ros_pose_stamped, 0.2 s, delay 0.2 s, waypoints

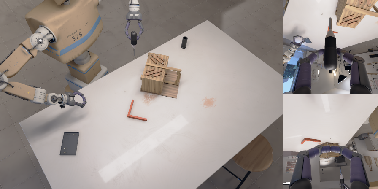R 289 -295 885, 32 69 -65, -84 52 14, 0, tips 0 -7 129, 0 6 130. L 418 84 1164, 32 -54 -78, 86 52 -1, 28, tips 0 22 145, 0 -23 146. Base. Camera 996 -780 2135, -28 47 -84, 85 52 0
right_pose: {position: {x: 0.2889, y: -0.2950, z: 0.8845}, orientation: {x: -0.415, y: 0.808, z: 0.256, w: 0.331}}
right_gripper: {position: 0.0000}
right_thumb: {thumb_x: 0.0000, thumb_y: -0.0067, thumb_z: 0.1291}
right_index: {index_x: 0.0000, index_y: 0.0063, index_z: 0.1300}
left_pose: {position: {x: 0.4181, y: 0.0844, z: 1.1637}, orientation: {x: 0.461, y: 0.823, z: -0.169, w: 0.287}}
left_gripper: {position: 0.0279}
left_thumb: {thumb_x: 0.0000, thumb_y: 0.0218, thumb_z: 0.1453}
left_index: {index_x: 0.0000, index_y: -0.0227, index_z: 0.1463}
base: {forward: 0.0000, left: 0.0000, turn_left: 0.000}

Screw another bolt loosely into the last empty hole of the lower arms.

right_pose: {position: {x: 0.3053, y: -0.2023, z: 0.9107}, orientation: {x: -0.394, y: 0.733, z: 0.322, w: 0.452}}
right_gripper: {position: 0.0008}
right_thumb: {thumb_x: 0.0000, thumb_y: -0.0014, thumb_z: 0.1257}
right_index: {index_x: 0.0000, index_y: -0.0006, index_z: 0.1254}
left_pose: {position: {x: 0.3902, y: 0.0412, z: 1.1709}, orientation: {x: 0.473, y: 0.818, z: -0.172, w: 0.279}}
left_gripper: {position: 0.0136}
left_thumb: {thumb_x: 0.0000, thumb_y: -0.0054, thumb_z: 0.1332}
left_index: {index_x: 0.0000, index_y: 0.0182, index_z: 0.1243}
base: {forward: -0.0003, left: -0.0007, turn_left: 0.000}
